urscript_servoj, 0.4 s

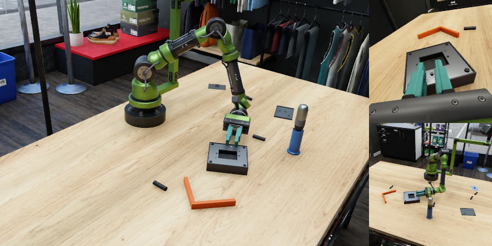R joints -39 52 -9 110 -99 88 -47, 410 3 53, 36 -90 -24, -93 -37 0, 20. Camera 931 -1023 732, -51 72 -48, 80 60 5
servoj([-0.6727, 0.9010, -0.1546, 1.9161, -1.7193, 1.5437, -0.8129])
rq_move(201)

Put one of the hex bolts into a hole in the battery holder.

servoj([-0.6647, 0.9169, -0.1555, 1.8961, -1.7070, 1.5489, -0.8214])
